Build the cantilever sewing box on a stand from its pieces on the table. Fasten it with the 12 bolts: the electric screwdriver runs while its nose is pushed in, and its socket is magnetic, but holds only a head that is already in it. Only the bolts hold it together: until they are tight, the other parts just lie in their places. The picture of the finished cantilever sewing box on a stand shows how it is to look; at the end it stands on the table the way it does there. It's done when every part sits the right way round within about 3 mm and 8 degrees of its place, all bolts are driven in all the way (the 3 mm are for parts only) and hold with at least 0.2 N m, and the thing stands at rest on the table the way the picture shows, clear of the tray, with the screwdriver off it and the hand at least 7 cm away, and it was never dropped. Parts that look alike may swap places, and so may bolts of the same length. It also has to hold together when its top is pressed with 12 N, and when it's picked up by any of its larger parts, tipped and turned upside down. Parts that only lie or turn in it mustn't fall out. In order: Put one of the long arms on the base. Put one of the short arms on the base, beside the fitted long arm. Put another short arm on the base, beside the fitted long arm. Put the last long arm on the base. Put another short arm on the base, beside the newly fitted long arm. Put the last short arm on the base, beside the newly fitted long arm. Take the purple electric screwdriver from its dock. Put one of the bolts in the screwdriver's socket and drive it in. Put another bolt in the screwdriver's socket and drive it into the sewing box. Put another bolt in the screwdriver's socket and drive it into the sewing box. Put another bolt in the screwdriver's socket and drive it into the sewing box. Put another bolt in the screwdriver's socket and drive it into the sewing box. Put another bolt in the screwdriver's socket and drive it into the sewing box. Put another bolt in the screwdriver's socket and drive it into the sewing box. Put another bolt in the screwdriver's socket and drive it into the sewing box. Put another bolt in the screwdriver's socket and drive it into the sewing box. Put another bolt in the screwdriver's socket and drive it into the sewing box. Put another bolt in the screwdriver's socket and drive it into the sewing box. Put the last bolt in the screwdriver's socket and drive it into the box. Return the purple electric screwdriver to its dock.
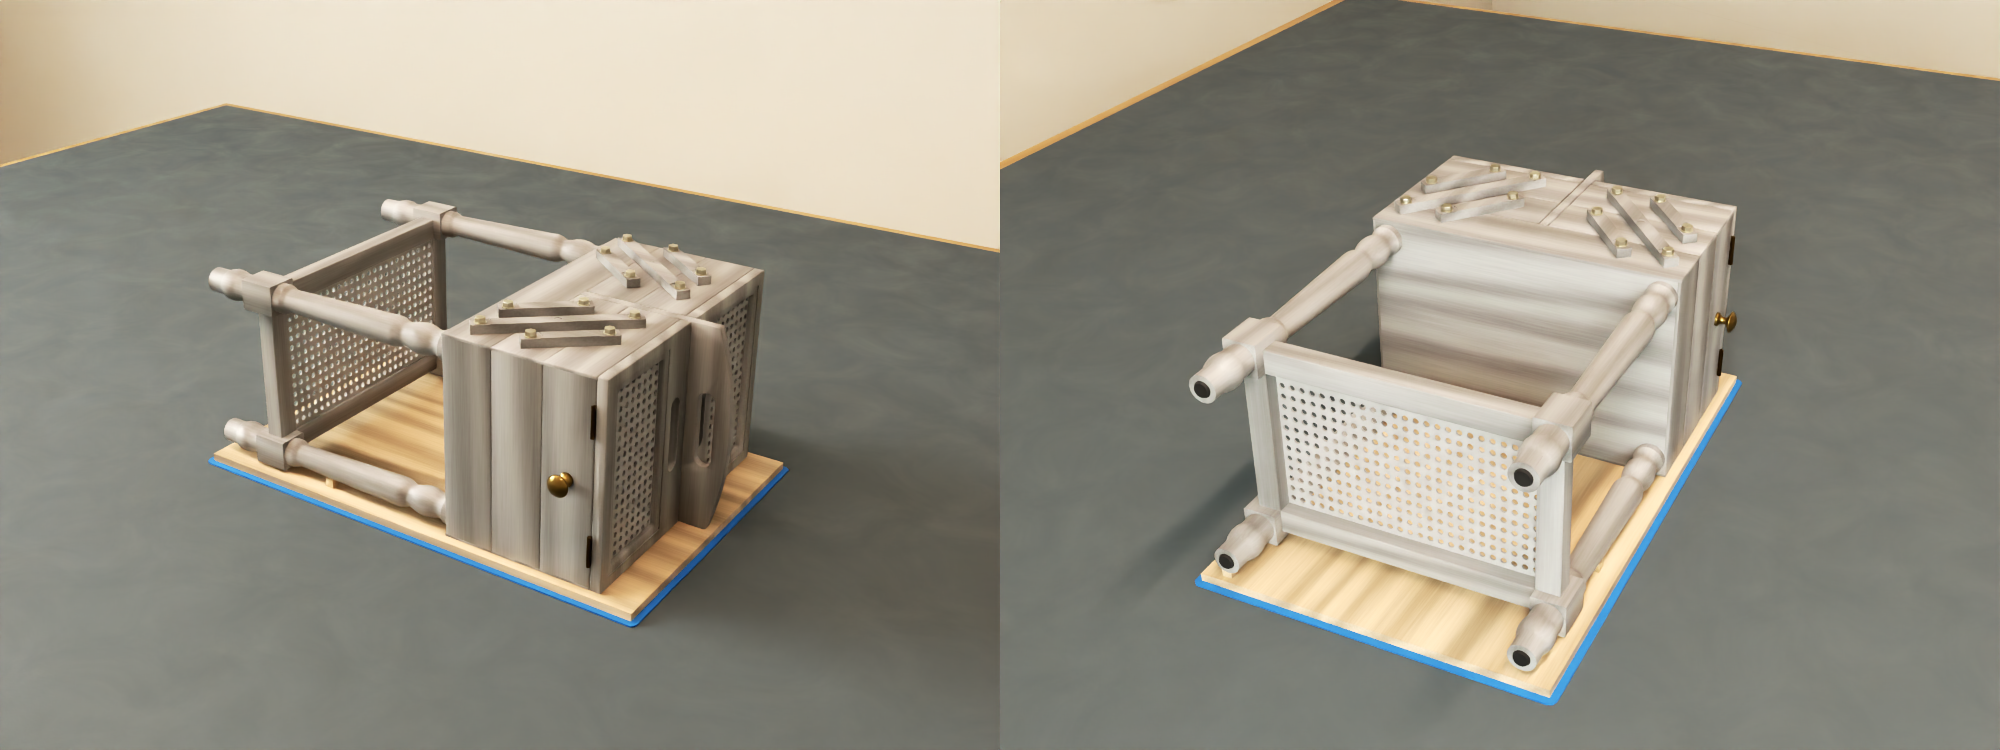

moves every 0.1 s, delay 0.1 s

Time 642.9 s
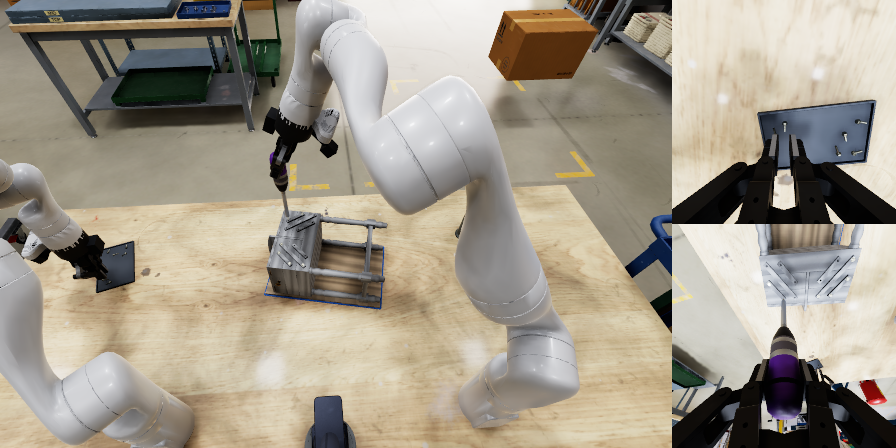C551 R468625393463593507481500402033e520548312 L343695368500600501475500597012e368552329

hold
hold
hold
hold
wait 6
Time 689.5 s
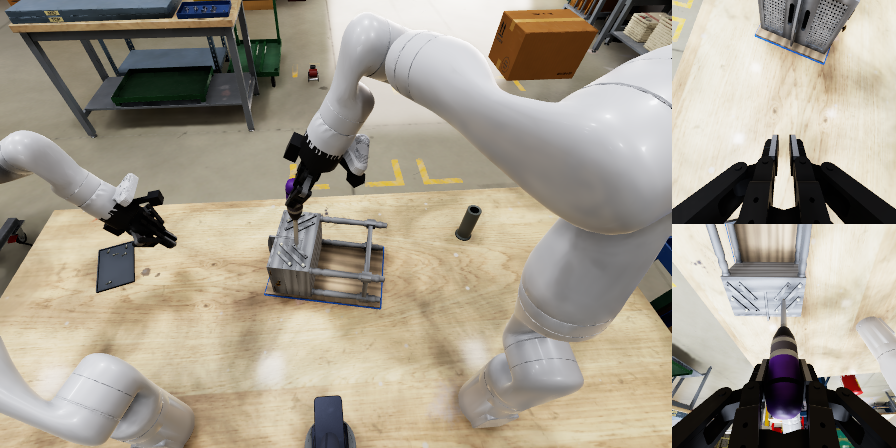C551 R479622367457590505486499401033e546533293 L394670375547588503524490404012e327577302

R501507496 L454518492496494513500
R501504499500501499500 L456518491497494513500
R501501500 L454519490498494514500
L454519490498495514500e506491497
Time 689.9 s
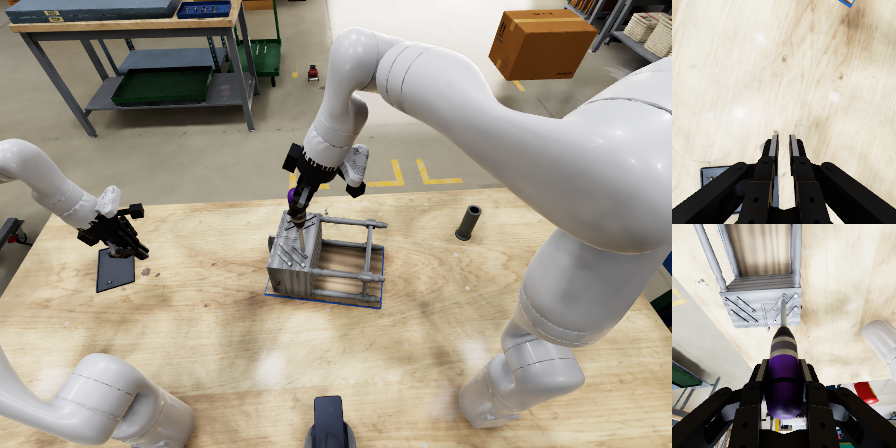C551 R480625365462592508480500402033e546533291 L374678372530595501534491406012e330572300

L453518491498494513500
L456518491498494512500
L459518492499495512500
L466518493499496510500
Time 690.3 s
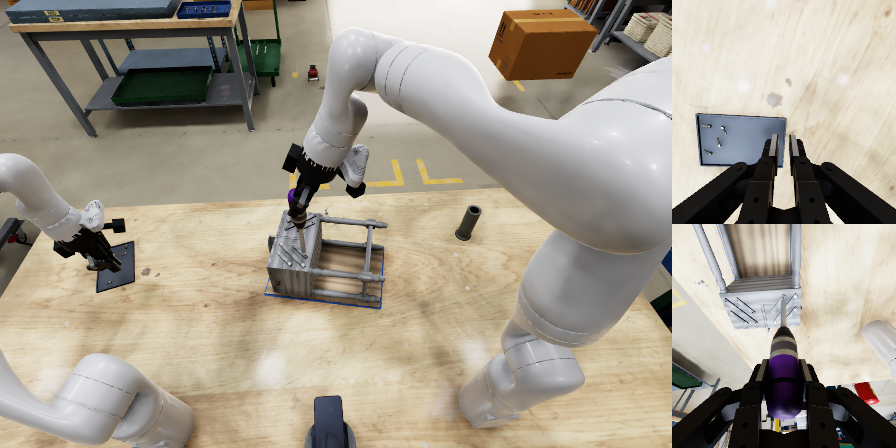C551 R480625365462592507480500402033e545534291 L354686368512599500543495410012e332569299

L476517495500497508500
L486515498500498505500
L495511499
L499507500
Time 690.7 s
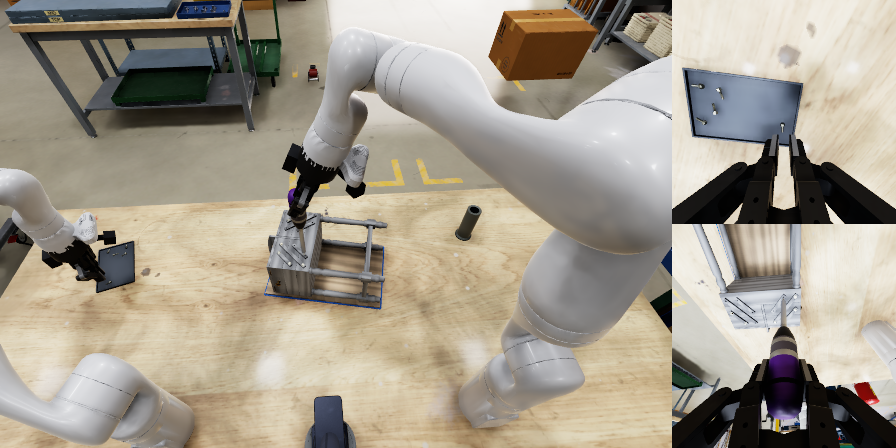C551 R480625365462592507480500402033e545534291 L343693365501600499548499412012e333569301

L500503500500500501500
hold
hold
hold
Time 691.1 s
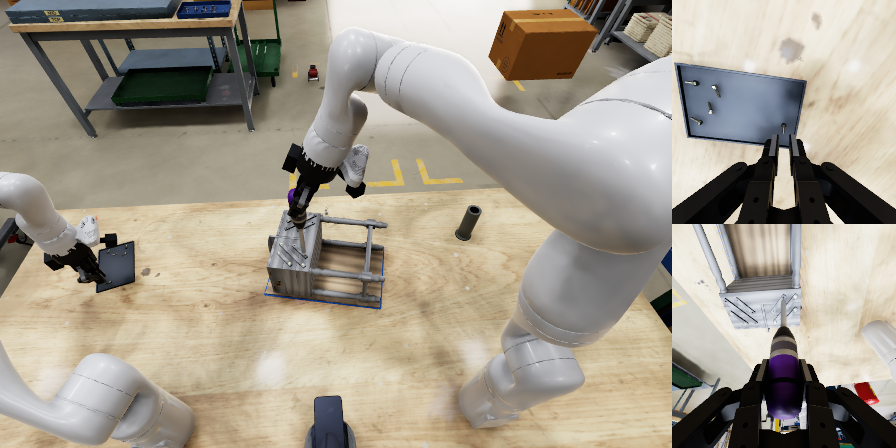C551 R480625365462592507480500402033e545534291 L343695365500600499548499412012e333569302

hold
hold
hold
hold
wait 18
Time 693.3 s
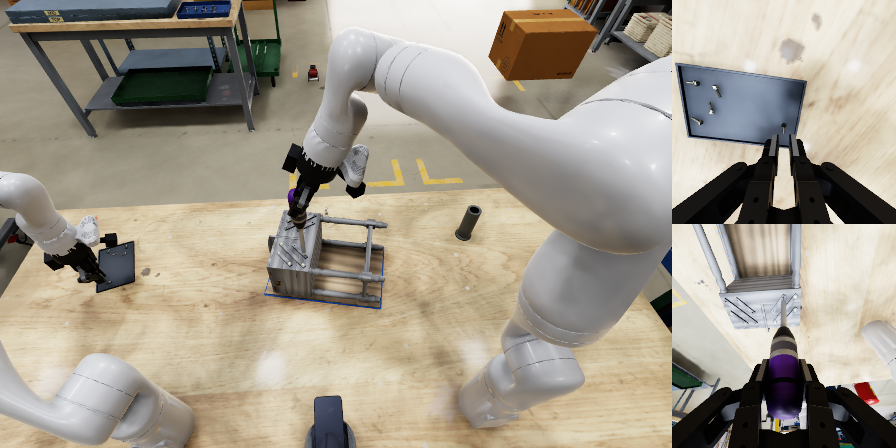C551 R480625365462592507480500402033e545534291 L343695365500600499548499412012e333569302

hold
hold
hold
hold
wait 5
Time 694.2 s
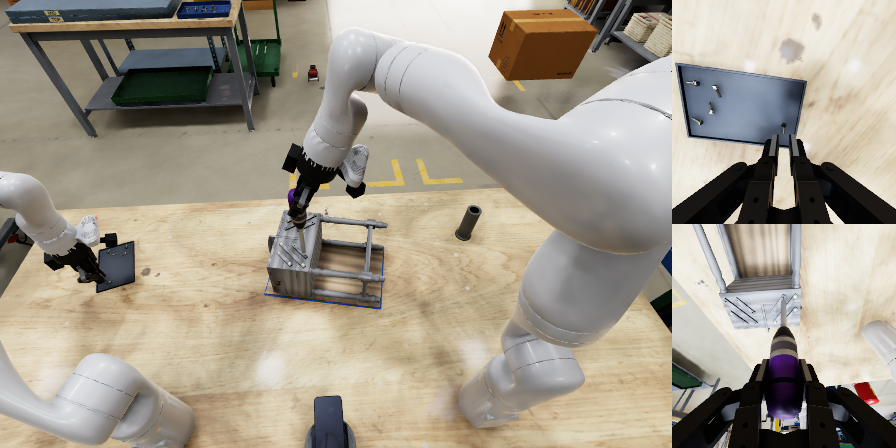C551 R480625365462592507480500402033e545534291 L343695365500600499548499412012e333569302

hold
hold
hold
hold
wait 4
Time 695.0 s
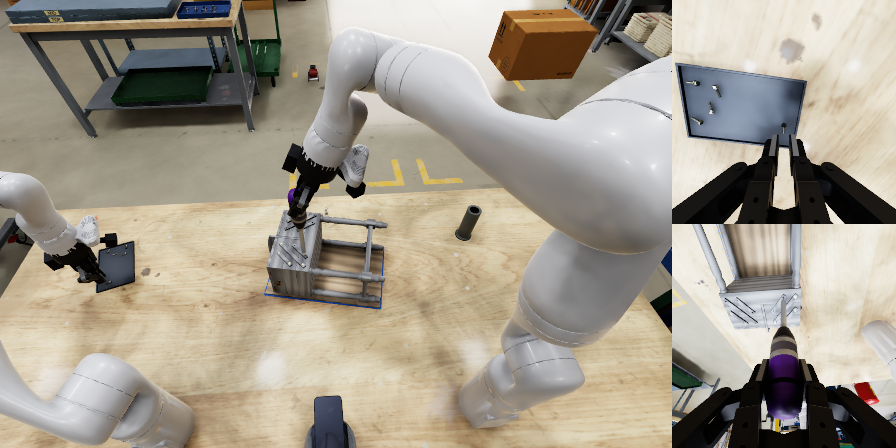C551 R480625365462592507480500402033e545534291 L343695365500600499548499412012e333569302

hold
hold
hold
hold
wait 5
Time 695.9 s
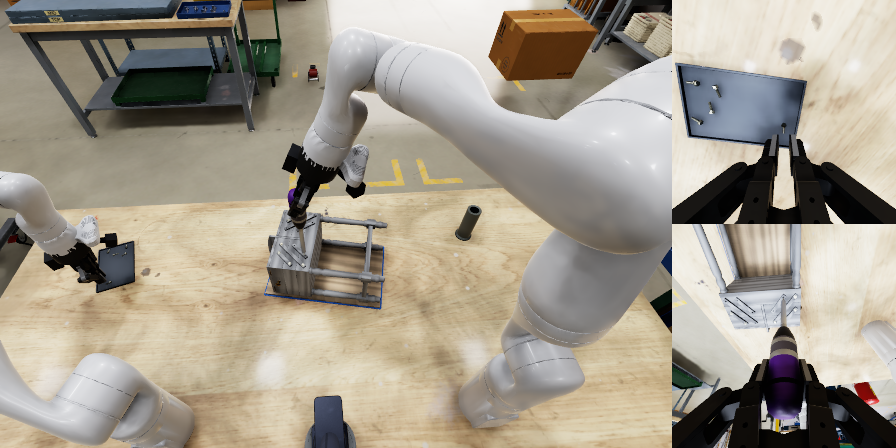C551 R480625365462592507480500402033e545534291 L343695365500600499548499412012e333569302

hold
hold
hold
hold
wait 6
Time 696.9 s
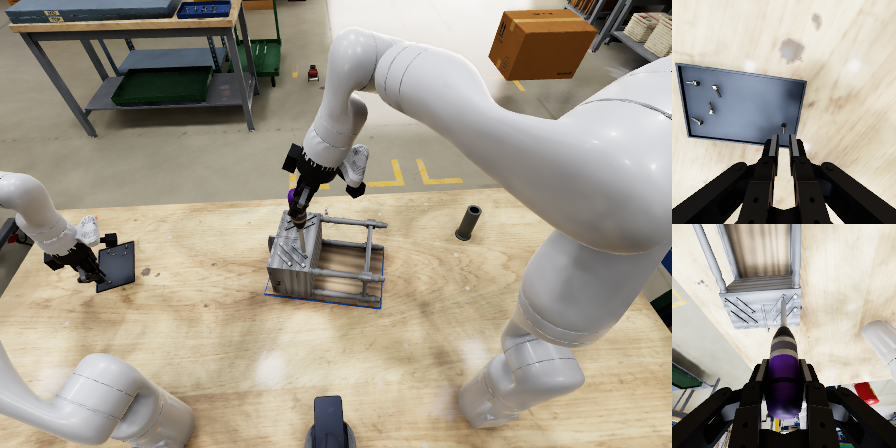C551 R480625365462592507480500402033e545534291 L343695365500600499548499412012e333569302

hold
hold
hold
hold
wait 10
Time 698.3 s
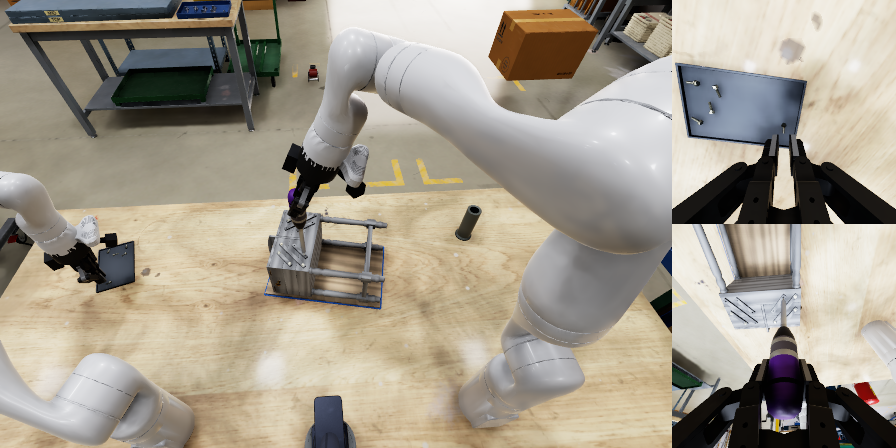C551 R480625365462592507480500402033e545534291 L343695365500600499548499412012e333569302

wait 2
R501500500 L501502500
R502501500 L502504501e497504501
R502503500 L504506502500501500500
R502503500 L504507503
R501504501 L504508502
